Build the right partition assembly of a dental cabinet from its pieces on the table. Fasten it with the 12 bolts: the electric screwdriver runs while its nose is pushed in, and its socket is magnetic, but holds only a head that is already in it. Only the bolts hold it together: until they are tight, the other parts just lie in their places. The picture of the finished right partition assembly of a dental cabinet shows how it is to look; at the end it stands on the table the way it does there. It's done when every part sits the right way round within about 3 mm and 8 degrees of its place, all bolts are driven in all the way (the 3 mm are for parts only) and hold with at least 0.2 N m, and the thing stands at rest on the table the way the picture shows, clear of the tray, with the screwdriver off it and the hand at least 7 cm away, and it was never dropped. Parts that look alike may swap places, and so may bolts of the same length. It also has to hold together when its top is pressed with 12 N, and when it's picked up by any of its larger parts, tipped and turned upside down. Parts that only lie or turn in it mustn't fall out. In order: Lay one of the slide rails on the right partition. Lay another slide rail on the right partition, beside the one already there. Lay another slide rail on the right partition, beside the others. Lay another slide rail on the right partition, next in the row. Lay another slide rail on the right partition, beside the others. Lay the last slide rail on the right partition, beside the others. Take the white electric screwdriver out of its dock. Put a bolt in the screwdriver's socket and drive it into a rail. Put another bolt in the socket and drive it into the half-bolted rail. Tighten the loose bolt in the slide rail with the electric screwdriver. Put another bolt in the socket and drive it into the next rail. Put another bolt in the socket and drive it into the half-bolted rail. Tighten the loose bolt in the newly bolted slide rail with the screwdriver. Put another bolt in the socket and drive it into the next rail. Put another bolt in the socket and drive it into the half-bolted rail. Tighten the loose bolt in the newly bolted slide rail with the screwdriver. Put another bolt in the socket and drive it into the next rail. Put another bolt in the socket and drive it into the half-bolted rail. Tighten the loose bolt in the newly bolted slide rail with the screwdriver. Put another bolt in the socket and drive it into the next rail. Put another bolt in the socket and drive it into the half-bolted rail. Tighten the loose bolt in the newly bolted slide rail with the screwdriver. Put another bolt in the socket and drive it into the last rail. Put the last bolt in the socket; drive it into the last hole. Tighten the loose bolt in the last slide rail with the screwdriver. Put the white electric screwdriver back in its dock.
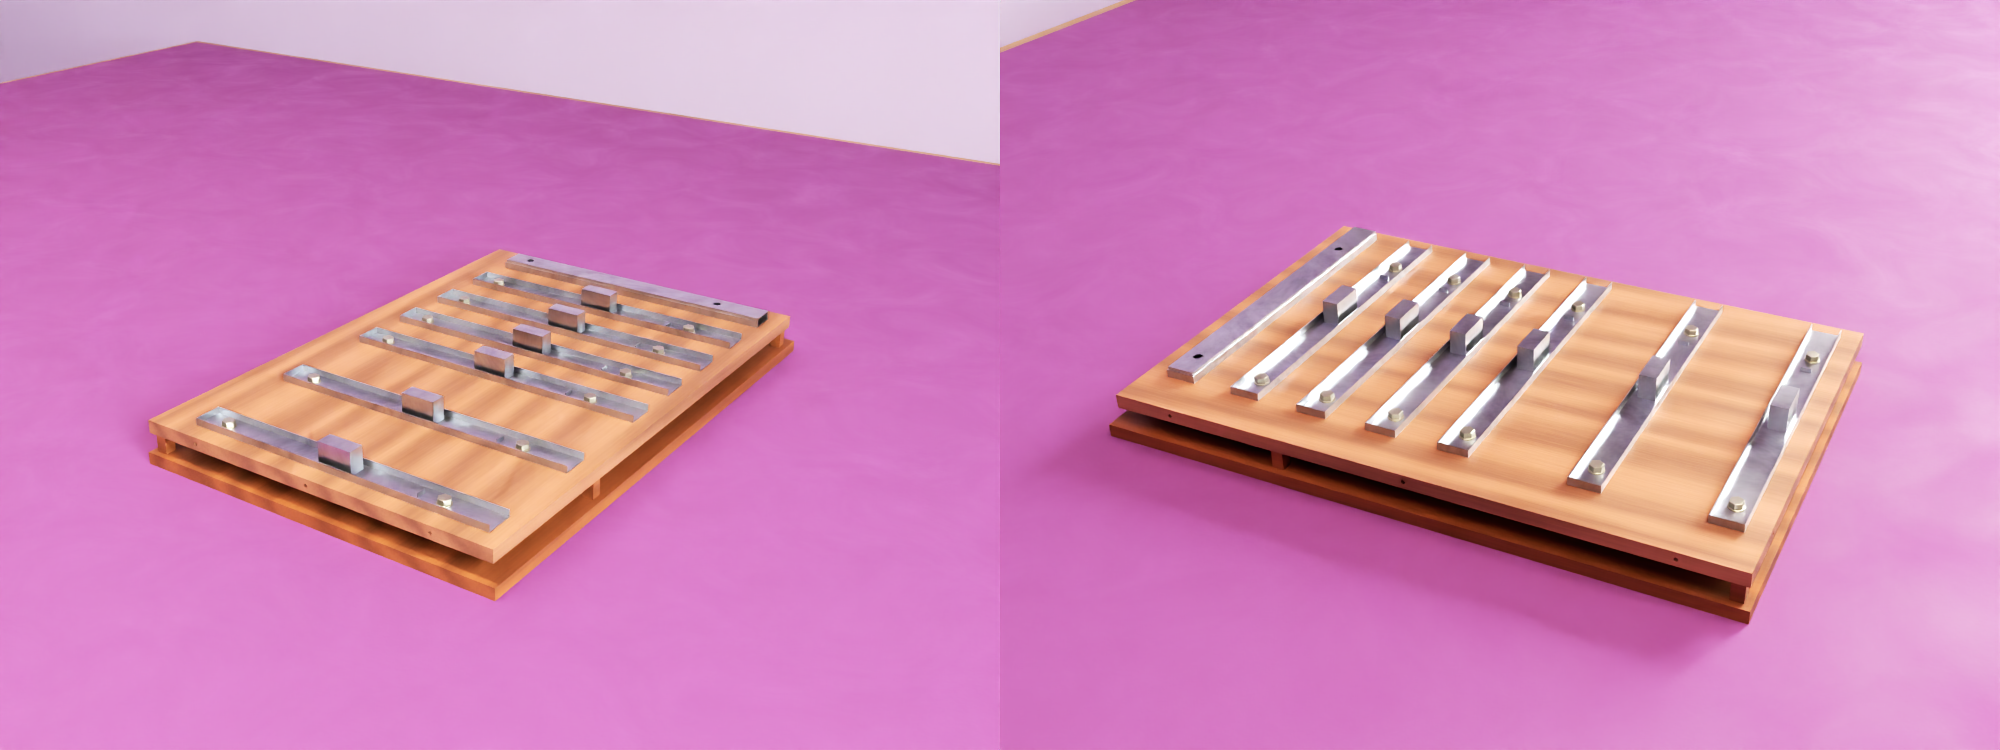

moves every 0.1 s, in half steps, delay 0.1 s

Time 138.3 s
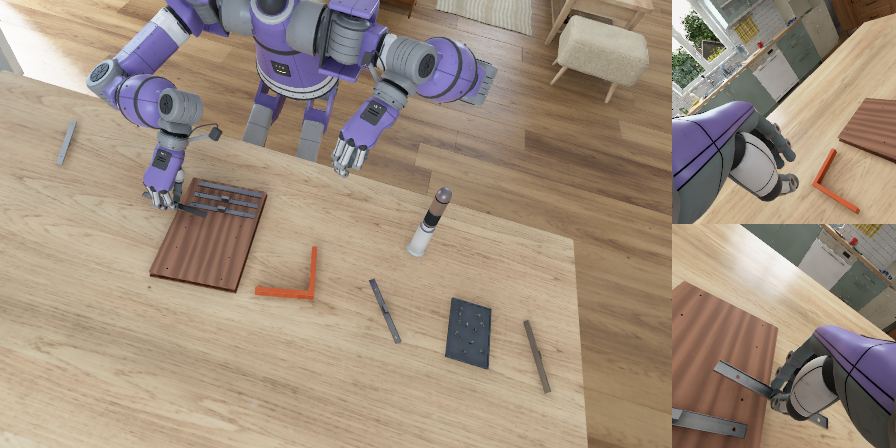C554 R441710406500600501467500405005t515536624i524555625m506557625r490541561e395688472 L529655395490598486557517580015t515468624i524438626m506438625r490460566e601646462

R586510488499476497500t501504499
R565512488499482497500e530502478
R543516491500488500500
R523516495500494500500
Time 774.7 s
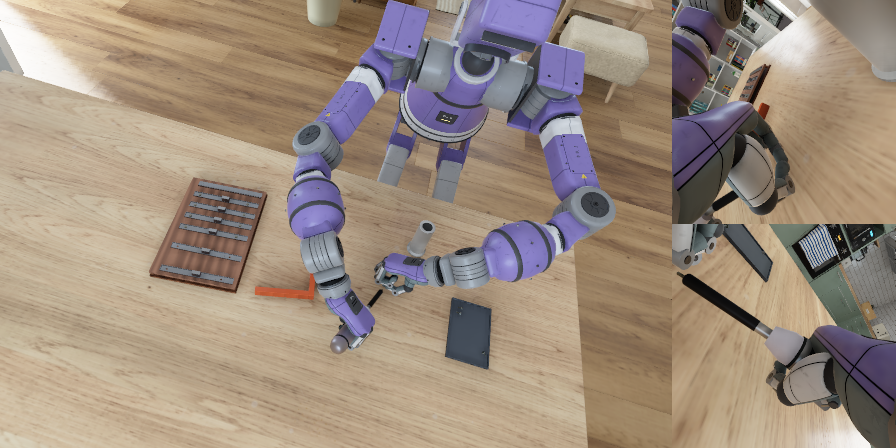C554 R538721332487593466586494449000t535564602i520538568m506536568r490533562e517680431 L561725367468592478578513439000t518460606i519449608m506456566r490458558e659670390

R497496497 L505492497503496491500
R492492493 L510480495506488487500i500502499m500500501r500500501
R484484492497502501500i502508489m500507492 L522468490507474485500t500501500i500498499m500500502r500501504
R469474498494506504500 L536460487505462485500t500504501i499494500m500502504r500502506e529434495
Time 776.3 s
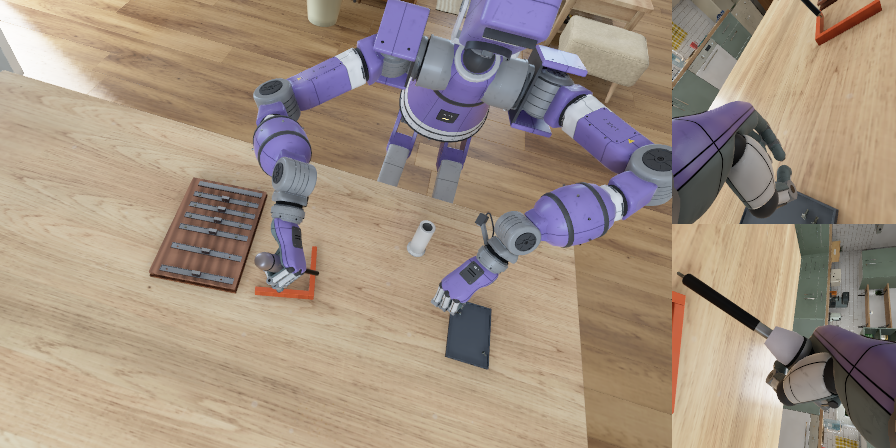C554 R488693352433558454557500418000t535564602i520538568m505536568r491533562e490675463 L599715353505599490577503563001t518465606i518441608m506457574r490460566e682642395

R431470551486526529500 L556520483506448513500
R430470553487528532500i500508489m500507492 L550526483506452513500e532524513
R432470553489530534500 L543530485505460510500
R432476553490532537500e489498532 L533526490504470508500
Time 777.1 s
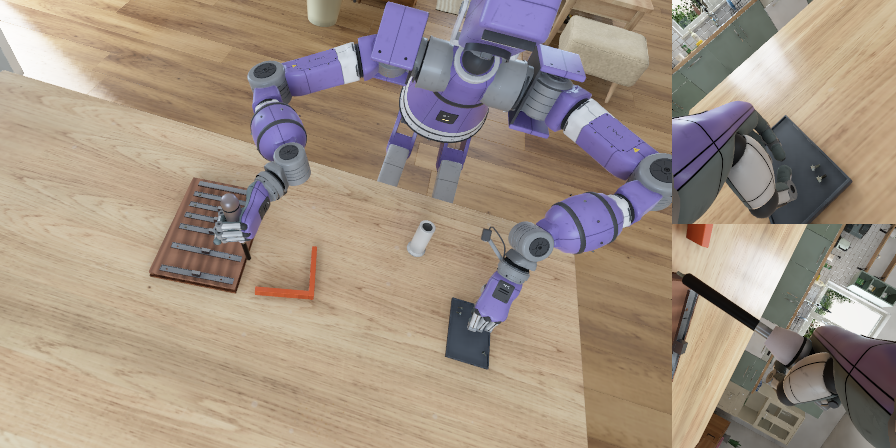C554 R461684373403513481520505402000t535564602i520538568m505537568r491533562e485677478 L611722349498600496547505588001t518465606i518441608m506457574r490460566e690650398

R479506514499512515500i501508489
R492502506499506508500
R497500501
hold
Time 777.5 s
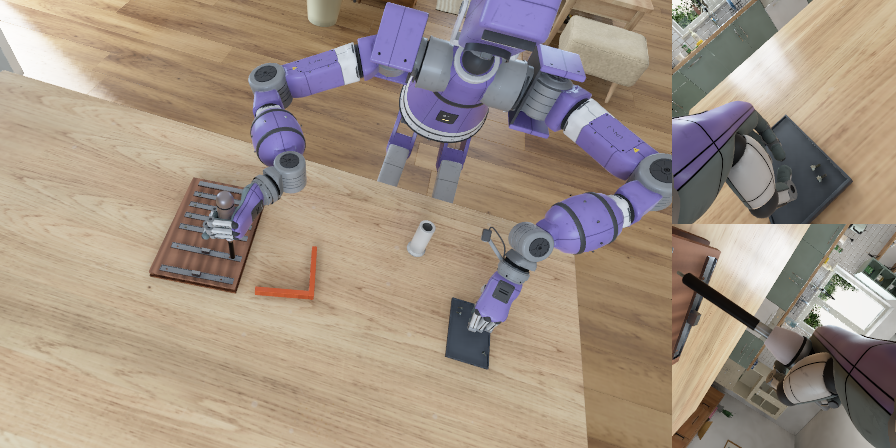C554 R458684375401505487514505401000t535564602i520538568m506537568r491533562e486678478 L611722349498600495547505588001t518465606i518441608m506457574r490460566e690650398

hold
Rm500507492
R502498501r498508493
R500498500501500498500
R500498500
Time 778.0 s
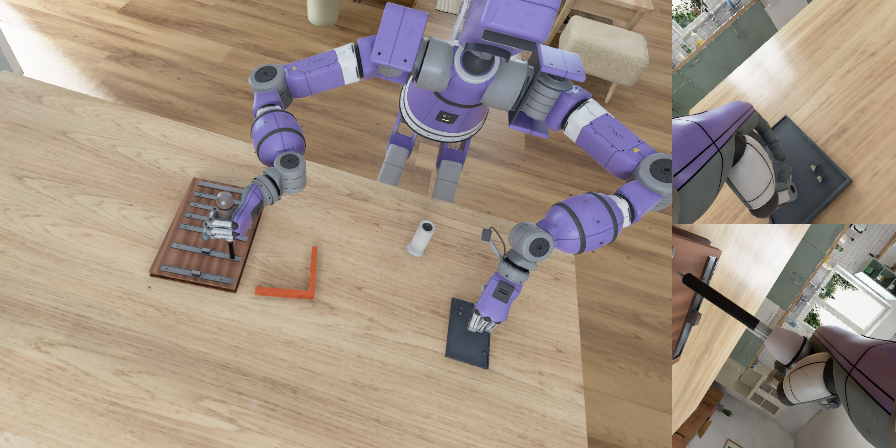C554 R458684375401505487514505401000t535564602i520538568m506537567r490533562e486678478 L611722349498600495547505588001t518465606i518441608m506457574r490460566e690650398

hold
hold
Rr500509493
Ri502508489m499507492
hold
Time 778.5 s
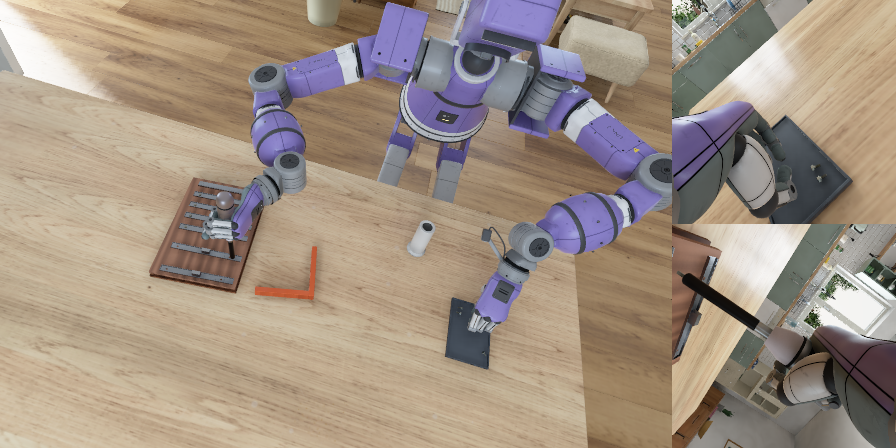C554 R458684375401505487514505401000t535564602i520538568m505537567r491533562e486678478 L611722349498600495547505588001t518465606i518441608m506457574r490460566e690650398

hold
hold
Ri501508489
hold
Rm500507492
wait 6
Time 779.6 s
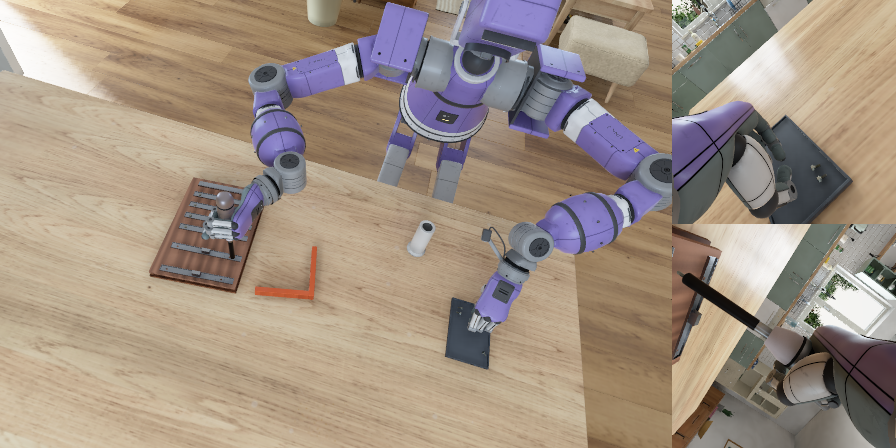C554 R458684375401505487514505401000t535564602i520538568m505537567r491533562e486678478 L611722349498600495547505588001t518465606i518441608m506457574r490460566e690650398

hold
Ri500508489
Rm501507492
hold
hold
hold
Ri501508489r499508492
Rm500507492
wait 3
R497500503
R492502510r499509493
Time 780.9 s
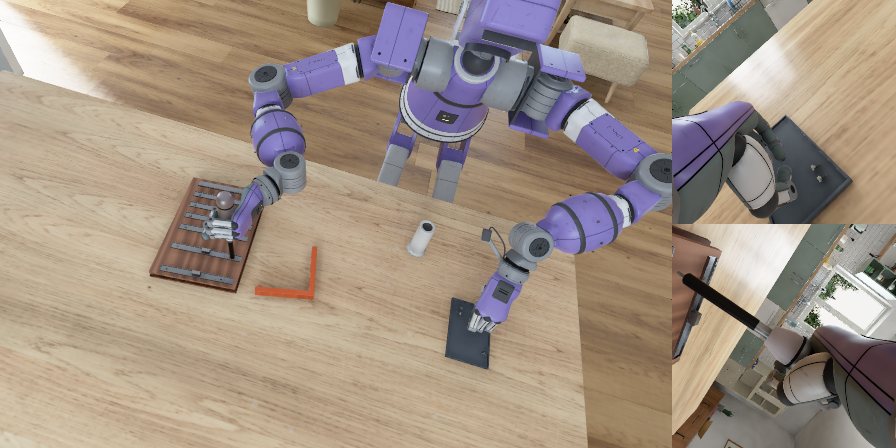C554 R458684375401505487514505401000t535564602i520538568m506537567r491533562e486678478 L611722349498600495547505588001t518465606i518441608m506457574r490460566e690650398

R489506513m499507492
R490508511501500498500
R493508508
hold
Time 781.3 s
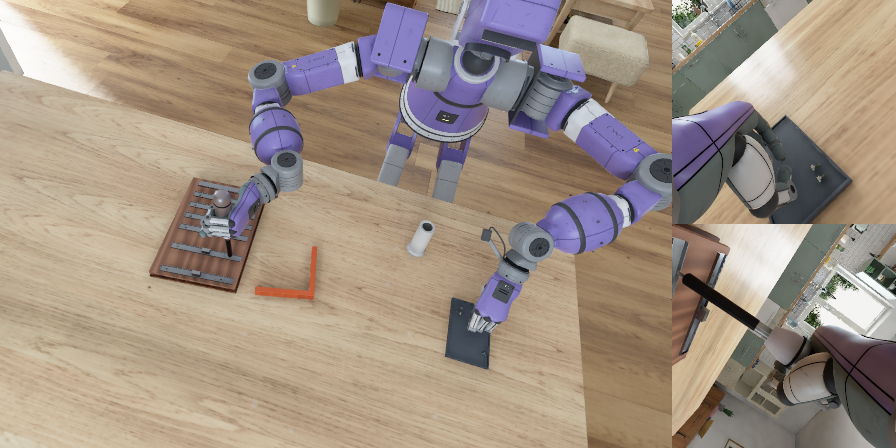C554 R456686377401505487514505401000t535564602i520538568m505537567r491533562e485678481 L611722349498600495547505588001t518465606i518441608m506457574r490460566e690650398

Rm500507492
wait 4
Ri502508489
hold
R500500500
R500502500
R501504498m501507492
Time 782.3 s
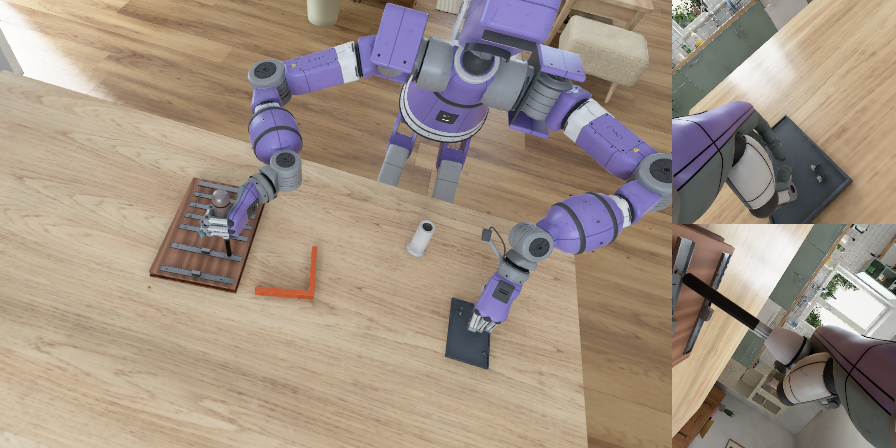C554 R455686378401505487514505401000t535564602i520538568m505537567r491533562e485678481 L611722349498600495547505588001t518465606i518441608m506457574r490460566e690650398

R501504498i501508489
hold
R498502499
Rm500507492
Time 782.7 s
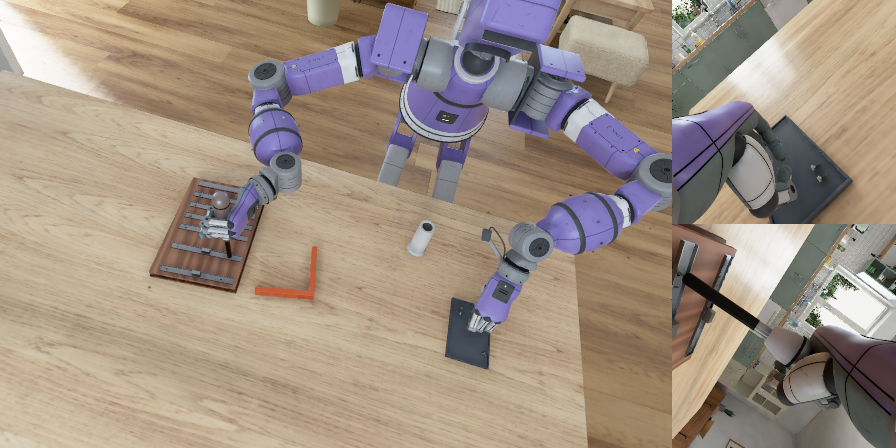C554 R455687377401505487514505401000t535564602i520538568m506537567r491533562e485678480 L611722349498600495547505588001t518465606i518441608m506457574r490460566e690650398

R500502500
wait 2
R500502500
Ri500508489
R500498500m499507492
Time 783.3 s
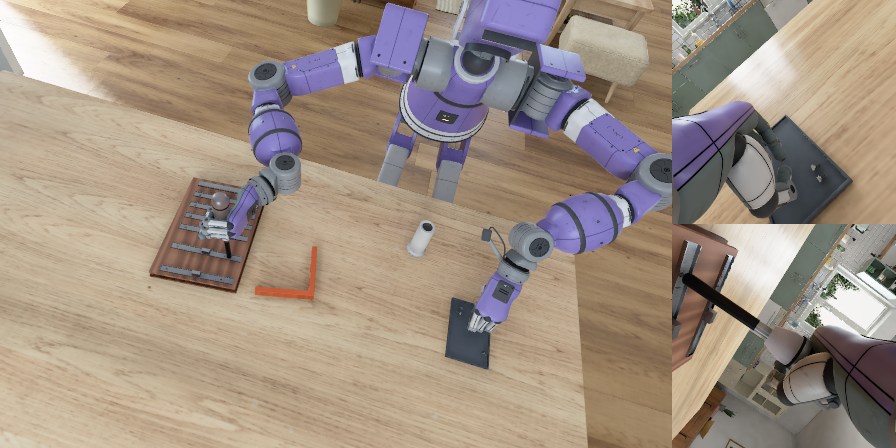C554 R455688377401505487514505401000t535564602i520538568m506537567r491533562e485678480 L611722349498600495547505588001t518465606i518441608m506457574r490460566e690650398

hold
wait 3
Ri501508489m500507492
hold
hold
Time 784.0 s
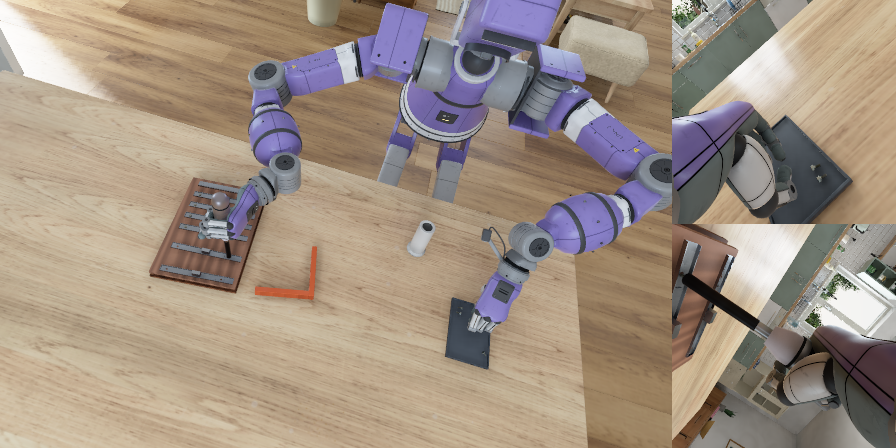C554 R455688377401505487514505401000t535564602i520538568m505537567r491533562e485678480 L611722349498600495547505588001t518465606i518441608m506457574r490460566e690650398

R500500500
R499502502
R497504501
R497506501r499509493
R499506502m501507492
R500508500
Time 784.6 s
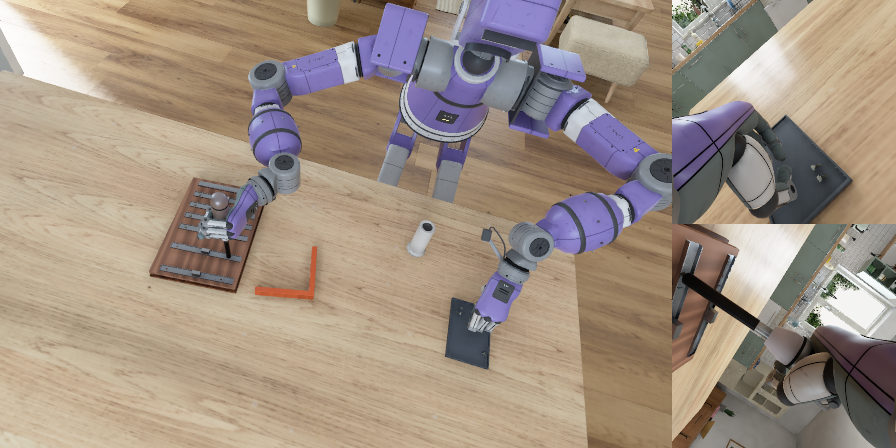C554 R455688377401506487514505401000t535564602i520538568m505537567r490533562e485678481 L611722349498600495547505588001t518465606i518441608m506457574r490460566e690650398

R500508500i502508489
hold
hold
hold
Rm500507492
